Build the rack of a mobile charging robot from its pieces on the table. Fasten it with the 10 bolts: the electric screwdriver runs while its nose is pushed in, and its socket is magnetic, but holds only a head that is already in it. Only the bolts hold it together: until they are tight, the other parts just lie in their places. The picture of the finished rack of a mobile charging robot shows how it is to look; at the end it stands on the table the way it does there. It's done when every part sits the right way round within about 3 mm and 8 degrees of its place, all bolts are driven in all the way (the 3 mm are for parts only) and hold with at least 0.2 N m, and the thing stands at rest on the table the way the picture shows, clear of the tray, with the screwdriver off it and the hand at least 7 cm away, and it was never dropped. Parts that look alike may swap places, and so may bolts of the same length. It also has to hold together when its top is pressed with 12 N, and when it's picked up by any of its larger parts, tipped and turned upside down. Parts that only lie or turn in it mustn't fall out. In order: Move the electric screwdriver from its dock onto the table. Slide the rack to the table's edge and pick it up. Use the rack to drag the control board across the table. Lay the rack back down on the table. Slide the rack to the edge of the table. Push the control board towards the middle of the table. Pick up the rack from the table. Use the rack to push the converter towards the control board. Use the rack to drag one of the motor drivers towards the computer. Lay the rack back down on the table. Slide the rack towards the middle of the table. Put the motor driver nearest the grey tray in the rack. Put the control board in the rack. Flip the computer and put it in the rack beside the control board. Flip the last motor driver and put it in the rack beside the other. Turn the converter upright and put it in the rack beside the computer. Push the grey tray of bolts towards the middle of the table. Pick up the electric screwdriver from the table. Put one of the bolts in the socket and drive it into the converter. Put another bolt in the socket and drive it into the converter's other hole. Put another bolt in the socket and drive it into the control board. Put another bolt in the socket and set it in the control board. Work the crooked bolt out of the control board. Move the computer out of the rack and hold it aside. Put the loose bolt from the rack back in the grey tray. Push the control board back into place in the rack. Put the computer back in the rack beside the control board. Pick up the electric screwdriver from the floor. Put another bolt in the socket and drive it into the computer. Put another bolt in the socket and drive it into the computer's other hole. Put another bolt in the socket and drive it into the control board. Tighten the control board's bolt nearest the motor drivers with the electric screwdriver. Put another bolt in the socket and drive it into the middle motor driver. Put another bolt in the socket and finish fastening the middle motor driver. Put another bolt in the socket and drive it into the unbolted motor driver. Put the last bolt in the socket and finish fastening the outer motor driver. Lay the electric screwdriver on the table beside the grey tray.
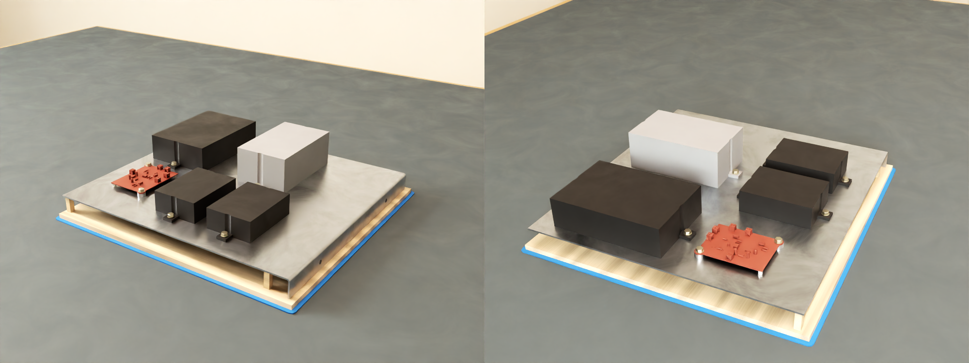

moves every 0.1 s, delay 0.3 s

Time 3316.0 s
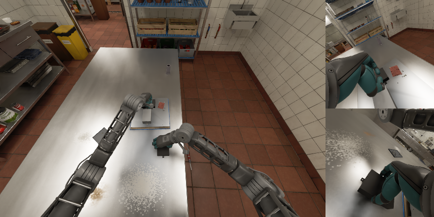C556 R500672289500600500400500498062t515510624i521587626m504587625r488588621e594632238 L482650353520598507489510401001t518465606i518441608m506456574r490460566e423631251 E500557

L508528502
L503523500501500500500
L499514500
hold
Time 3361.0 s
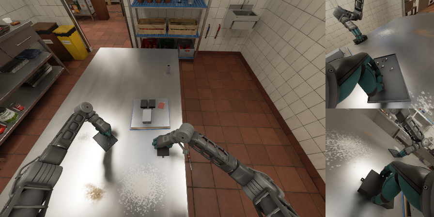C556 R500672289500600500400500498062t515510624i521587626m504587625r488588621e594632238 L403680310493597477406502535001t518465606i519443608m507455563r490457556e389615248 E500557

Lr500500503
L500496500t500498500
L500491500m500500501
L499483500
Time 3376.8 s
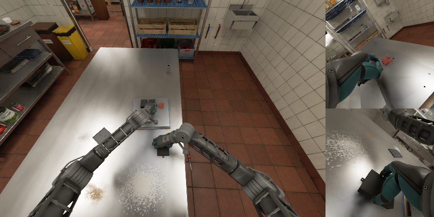C556 R500672289500600500400500498062t515510624i521587626m504587625r487589622e594632238 L482666346505598518478519404000t533422594i528391621m506460564r490462558e410629249 E500557

hold
hold
hold
Rr501497500
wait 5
Rt501518498
hold
hold
Rr500498500
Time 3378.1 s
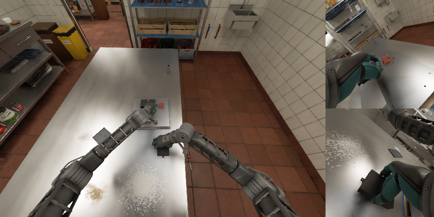C556 R500672289500600500400500498062t515510624i521587626m504587625r488589622e594632238 L482667346505598519478519404000t533422594i528391621m506460564r490462558e410629249 E500557

hold
hold
Rt499518498
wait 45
L501500500500499500500
L503500500500496500500
L505500500500492500500
L507499500500488500500
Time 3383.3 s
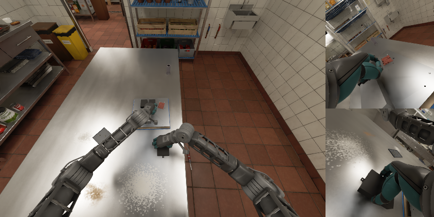C556 R500672289500600500400500498062t516510624i521587626m504587625r488588622e594632238 L482667346505598519478519404000t533422594i528391621m506460564r490462558e410629249 E500557

L510499500500485500500
L511500500500483500500
L512500500499482500500
L511500499499482500500
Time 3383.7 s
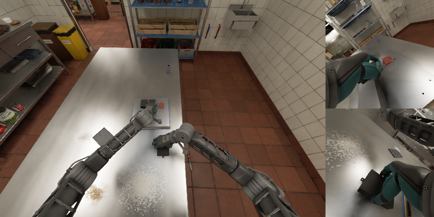C556 R500672289500600500400500498062t516510624i521587626m504587625r488588622e594632238 L484666346502598519491519402000t533422594i528391621m506460564r490462558e414630249 E500557

Rm501492500 L511500499500483501500
L511500500500483501500
L511500500500483500500
Rt499518498 L509501500500486500500
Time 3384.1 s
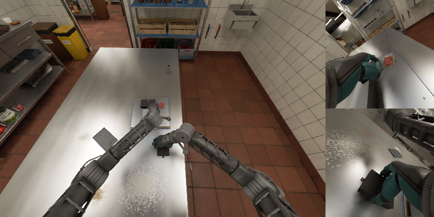C556 R500672289500600500400500498062t516510624i521587626m504587625r488588622e594632238 L488667346498598518516518403000t533422594i528391621m506460564r490462558e425633250 E500557

L506503500499490500500
L504506500499494501500
L503508501
L502510501
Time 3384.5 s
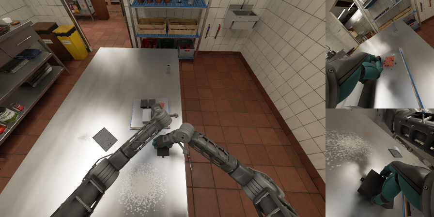C556 R500672289500600500400500498062t516510624i521587626m504587625r488588622e594632238 L492667346494598517536517408000t533422594i528391621m506460564r490462558e437632251 E500557

L501509501
L501506500
Rm500492499 L500503500
L500501500
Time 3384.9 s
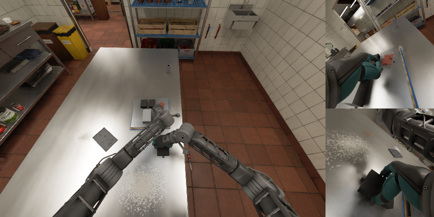C556 R500672289500600500400500498062t515510624i521587626m504587625r488589622e594632238 L493670346493599515539517410000t533422594i528391621m506460564r490462558e440632252 E500557

hold
hold
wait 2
Rt500518498
hold
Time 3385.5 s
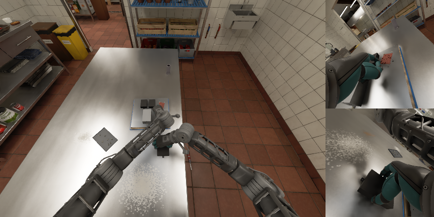C556 R500672289500600500400500498062t515510624i521587626m504587625r488589622e594632238 L493672346493599515539517410000t533422594i528391621m506460564r490462558e441632251 E500557

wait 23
Rt501518498
hold
hold
Rt500518498
hold
hold
hold
hold
hold
hold
hold
Rt499518498
hold
hold
hold
hold
hold
hold
hold
hold
hold
Rm500492498
hold
hold
hold
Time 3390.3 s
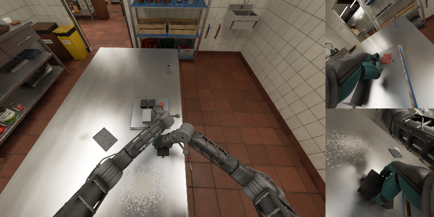C556 R500672289500600500400500498062t516510624i521587626m504587625r488588622e594632238 L493672346493599515539517410000t533422594i528391621m506460564r490462558e441632251 E500557

L500501501
L500502502
L501503502
L501502501
L500502500
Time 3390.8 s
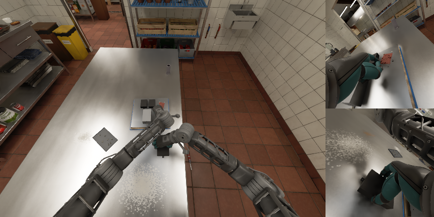C556 R500672289500600500400500498062t516510624i521587626m504587625r488588622e594632238 L493672346493599515539517410000t533422594i528391621m506460564r490462558e441632251 E500557

L500502500
L500502500
L500502500
hold
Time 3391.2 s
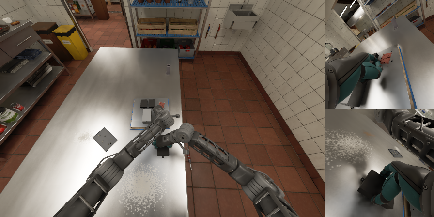C556 R500672289500600500400500498062t516510624i521587626m504587625r488588622e594632238 L493673346493599515539517410000t533422594i528391621m506460564r490462558e441632251 E500557

hold
hold
hold
hold
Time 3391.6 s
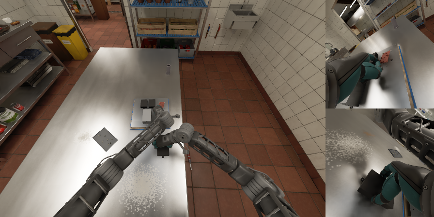C556 R500672289500600500400500498062t516510624i521587626m504587625r488588622e594632238 L493674346493599516539517410000t533422594i528391621m506460564r490462558e441632251 E500557

hold
hold
hold
hold
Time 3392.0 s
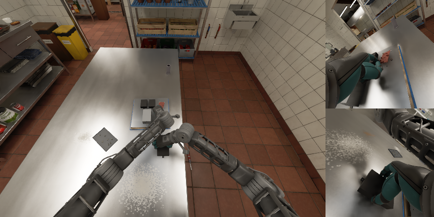C556 R500672289500600500400500498062t516510624i521587626m504587625r488588622e594632238 L493674346493599516539517410000t533422594i528391621m506460564r490462558e441632251 E500557

hold
hold
hold
hold
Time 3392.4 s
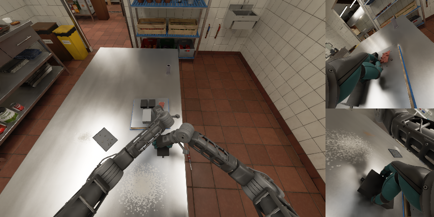C556 R500672289500600500400500498062t516510624i521587626m504587625r488588622e594632238 L493674346493599516539517410000t533422594i528391621m506460564r490462558e441632251 E500557

hold
hold
hold
hold
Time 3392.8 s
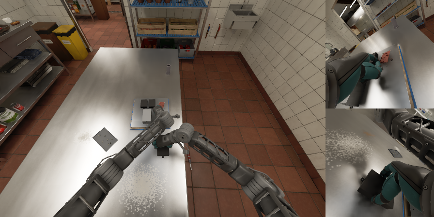C556 R500672289500600500400500498062t516510624i521587626m504587625r488588622e594632238 L493674346493599516539517410000t533422594i528391621m506460564r490462558e441632251 E500557

hold
hold
hold
hold
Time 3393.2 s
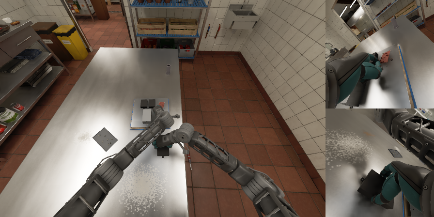C556 R500672289500600500400500498062t516510624i521587626m504587625r488588622e594632238 L493674346493599516539517410000t533422594i528391621m506460564r490462558e441632251 E500557

hold
hold
hold
hold
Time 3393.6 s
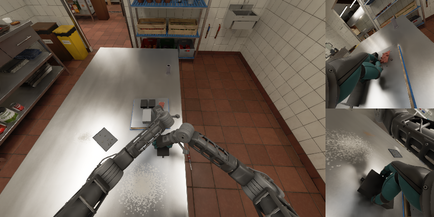C556 R500672289500600500400500498062t516510624i521587626m504587625r488588622e594632238 L493674346493599516539517410000t533422594i528391621m506460564r490462558e441632251 E500557

hold
hold
hold
hold
